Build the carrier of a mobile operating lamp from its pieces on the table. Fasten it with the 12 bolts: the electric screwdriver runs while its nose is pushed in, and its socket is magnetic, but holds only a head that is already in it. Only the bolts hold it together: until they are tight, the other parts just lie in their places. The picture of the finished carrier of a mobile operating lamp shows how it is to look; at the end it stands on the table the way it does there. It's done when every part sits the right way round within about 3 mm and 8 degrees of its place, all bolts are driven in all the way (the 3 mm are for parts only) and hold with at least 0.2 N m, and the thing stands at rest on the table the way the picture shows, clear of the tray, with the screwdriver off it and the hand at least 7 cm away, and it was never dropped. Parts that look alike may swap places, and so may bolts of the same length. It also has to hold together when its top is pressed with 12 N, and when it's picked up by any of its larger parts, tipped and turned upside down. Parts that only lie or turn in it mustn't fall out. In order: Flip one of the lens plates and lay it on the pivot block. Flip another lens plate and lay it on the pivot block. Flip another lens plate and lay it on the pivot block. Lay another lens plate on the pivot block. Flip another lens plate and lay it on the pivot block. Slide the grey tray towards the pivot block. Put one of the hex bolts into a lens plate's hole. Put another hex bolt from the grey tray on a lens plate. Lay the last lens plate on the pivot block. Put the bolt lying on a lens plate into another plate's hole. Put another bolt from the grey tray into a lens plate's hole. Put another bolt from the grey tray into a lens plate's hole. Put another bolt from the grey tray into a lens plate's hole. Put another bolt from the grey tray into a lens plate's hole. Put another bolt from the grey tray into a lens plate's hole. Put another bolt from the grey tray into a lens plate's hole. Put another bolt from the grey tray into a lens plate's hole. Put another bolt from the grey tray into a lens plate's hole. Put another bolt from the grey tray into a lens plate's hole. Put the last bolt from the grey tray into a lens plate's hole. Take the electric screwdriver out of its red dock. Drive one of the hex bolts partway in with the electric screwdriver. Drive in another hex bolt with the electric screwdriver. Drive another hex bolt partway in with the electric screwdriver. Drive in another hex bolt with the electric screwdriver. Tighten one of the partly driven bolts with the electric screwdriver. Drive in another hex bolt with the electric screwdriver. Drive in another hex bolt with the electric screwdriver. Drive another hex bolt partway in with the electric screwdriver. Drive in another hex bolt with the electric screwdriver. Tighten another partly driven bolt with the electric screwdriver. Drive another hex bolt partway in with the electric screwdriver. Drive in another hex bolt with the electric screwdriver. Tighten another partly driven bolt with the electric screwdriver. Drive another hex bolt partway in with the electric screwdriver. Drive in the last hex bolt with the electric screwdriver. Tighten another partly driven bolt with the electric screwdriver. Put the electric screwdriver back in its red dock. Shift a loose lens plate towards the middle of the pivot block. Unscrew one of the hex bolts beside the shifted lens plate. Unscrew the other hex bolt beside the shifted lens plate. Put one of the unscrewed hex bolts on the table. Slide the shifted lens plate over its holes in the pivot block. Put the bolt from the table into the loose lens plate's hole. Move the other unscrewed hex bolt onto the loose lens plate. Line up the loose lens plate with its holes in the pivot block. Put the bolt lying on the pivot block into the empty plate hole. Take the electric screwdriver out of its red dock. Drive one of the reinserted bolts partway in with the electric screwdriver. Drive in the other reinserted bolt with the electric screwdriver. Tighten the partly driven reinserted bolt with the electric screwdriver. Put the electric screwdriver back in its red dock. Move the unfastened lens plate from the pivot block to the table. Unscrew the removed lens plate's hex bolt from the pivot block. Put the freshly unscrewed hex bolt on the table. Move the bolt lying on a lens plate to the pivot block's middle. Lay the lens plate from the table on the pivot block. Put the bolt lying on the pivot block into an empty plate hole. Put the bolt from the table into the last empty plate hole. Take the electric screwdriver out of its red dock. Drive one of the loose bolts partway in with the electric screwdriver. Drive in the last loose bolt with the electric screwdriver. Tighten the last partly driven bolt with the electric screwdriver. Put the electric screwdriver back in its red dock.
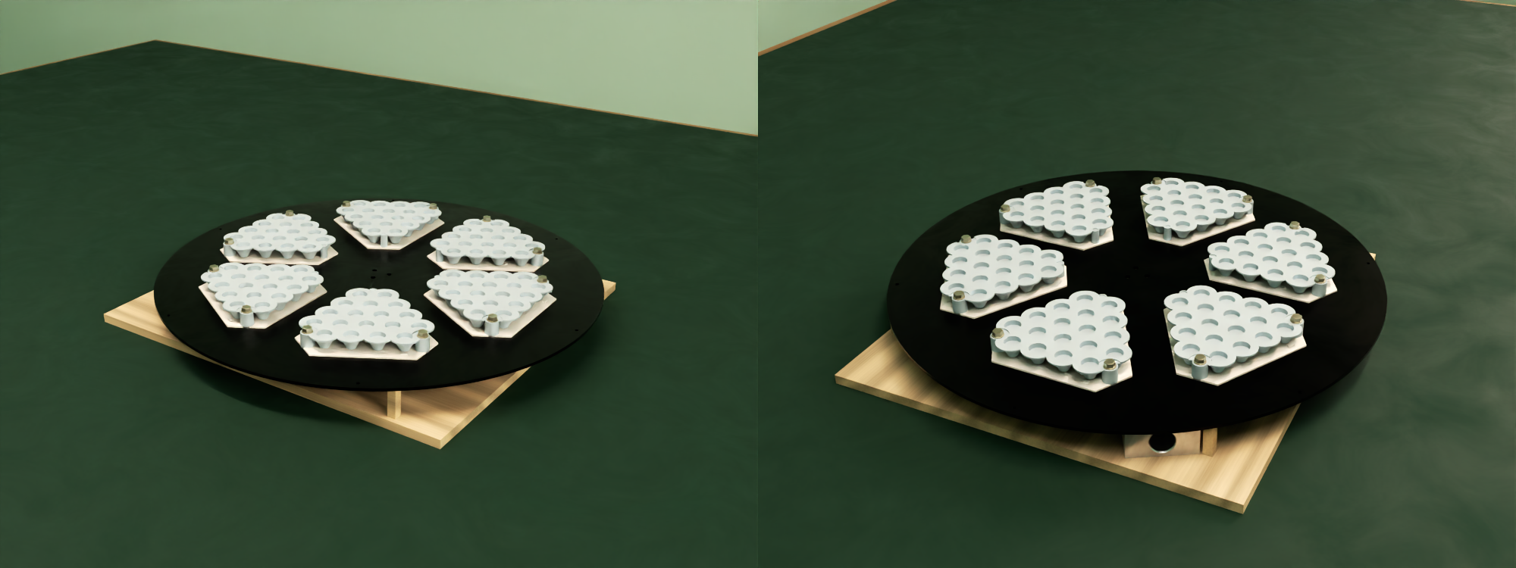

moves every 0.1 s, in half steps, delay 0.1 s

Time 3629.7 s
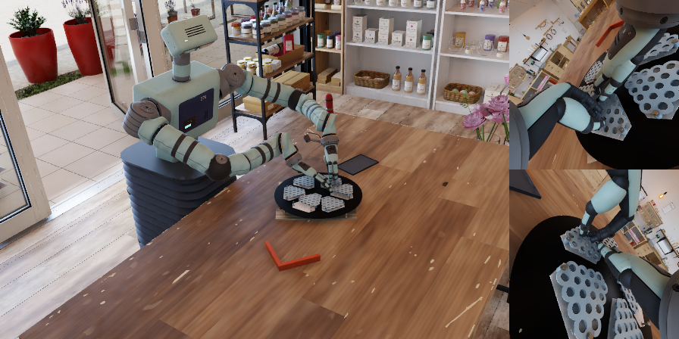C529 R535751657506599491580490442023t547587563i522617581m504629585e456705625 L555741660502600493487508599009t512471604i518449605m503450605e532703758

Ri498510486m502504496
Ri498511486
Ri498514482
Ri498513484
R503484497i498513485m502503496
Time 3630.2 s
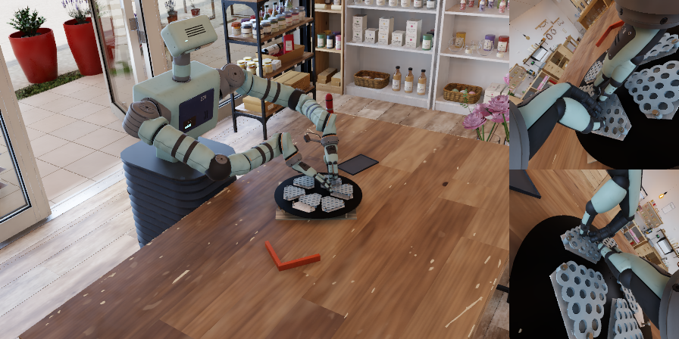C529 R535751657506599491580490442024t547587563i522618581m504629585e456705625 L555741660502600493487508599009t512471604i518449605m503450605e532703758

R504482496
R504480496i498512484
Ri498511484m502503497
R503482497i498511485m501503497
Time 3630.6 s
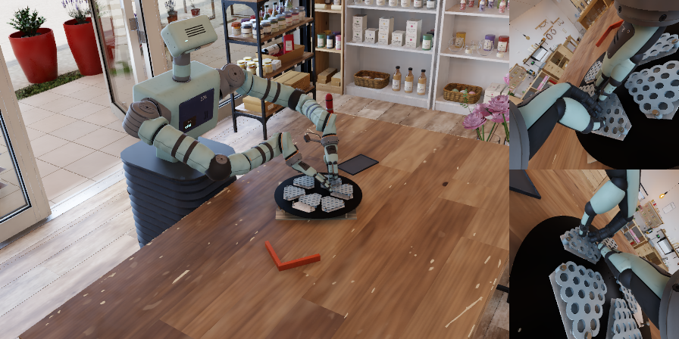C529 R535750657506599492581490442023t547587563i522618583m504629586e456705625 L555741660502600493487508599009t512471604i518449605m503450605e532703758

hold
Ri498512484m501504495
hold
hold
hold
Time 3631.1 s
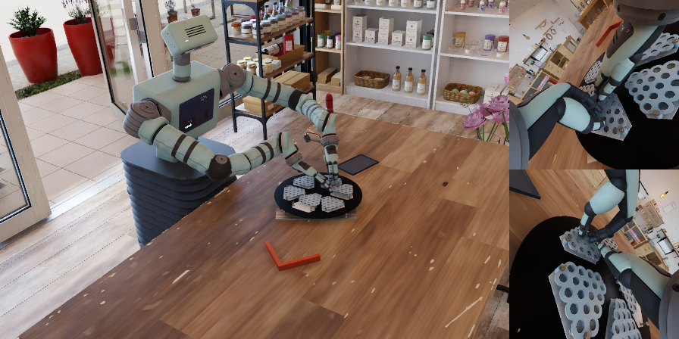C529 R535750657506599492581491442023t547587563i522618584m504628586e456705625 L555741660502600493487508599009t512471604i518449605m503450605e532703758

Ri498512483
hold
Ri498512482
hold
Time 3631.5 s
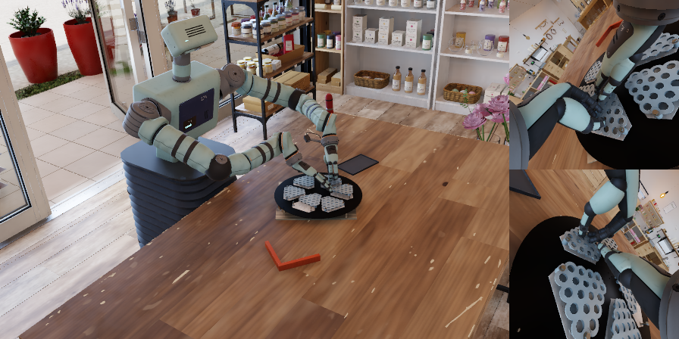C529 R535750657506600492581491442023t547587563i522618583m504628586e456705625 L555741660502600493487508599009t512471604i518449605m503450605e532703758

Rm501504494
Ri498513483
hold
Ri498512484
Rm501505494 Lt503513502
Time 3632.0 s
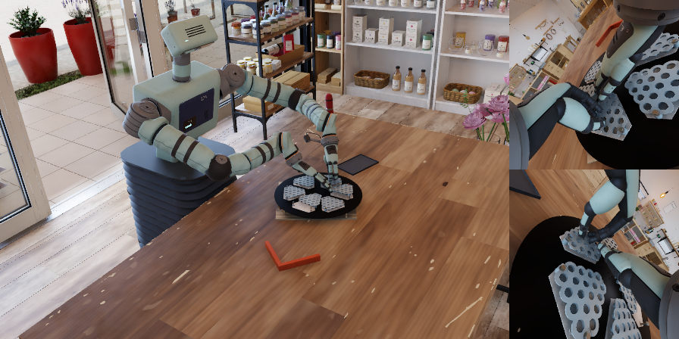C529 R535750657506600492581491442023t547587563i522618584m504628585e456705625 L555741660502600493487508599009t512471604i518449605m503450605e532703758

Ri498512483
Rm501505495
hold
Ri498512481m501504495
hold
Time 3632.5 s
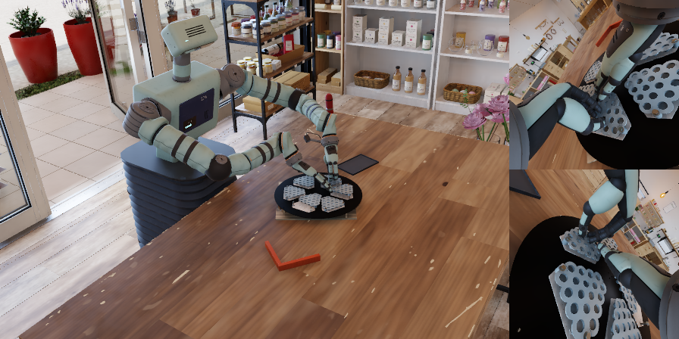C529 R535750657505600492581491441024t547587563i522619584m504629586e456705625 L555741660502600493487508599009t512471603i518449605m503450605e532703758

hold
Ri498513477
Ri498513479m501504495
Lt503512503
hold
